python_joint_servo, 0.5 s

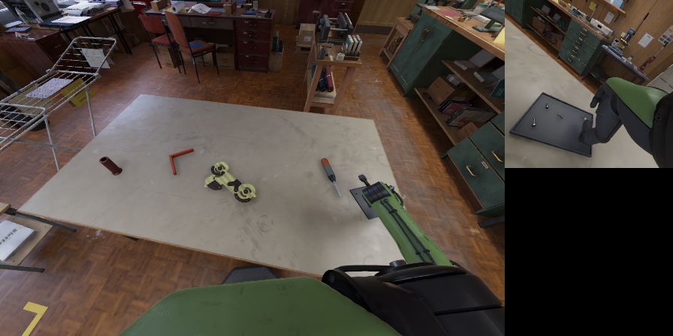R joints -9 47 91 -81 98, 371 -571 810, 7 -16 -98, 1 -99 16, 17, tips 17 24 107, 17 70 108, 6 43 74, -10 41 66. Torso joints 735. Base. Head -5 54. Camera 123 -7 1481, 59 -5 -81, -9 -100 0
arm.servo_j([-0.153, 0.820, 1.583, -1.419, 1.714])
arm.gripper.move(0.017)
arm.move_thumb(0.017, 0.024, 0.107)
arm.move_index(0.017, 0.070, 0.108)
arm.move_middle(0.006, 0.043, 0.074)
arm.move_ring(-0.010, 0.041, 0.066)
torso.move(0.735)
base.move(0.000, 0.000, 0.000)
head.move(-0.086, 0.941)

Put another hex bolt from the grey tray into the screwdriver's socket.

arm.servo_j([0.026, 0.716, 1.400, -1.432, 1.774])
arm.gripper.move(0.011)
arm.move_thumb(0.017, 0.028, 0.106)
arm.move_index(0.018, 0.059, 0.106)
arm.move_middle(0.006, 0.043, 0.072)
arm.move_ring(-0.010, 0.041, 0.064)
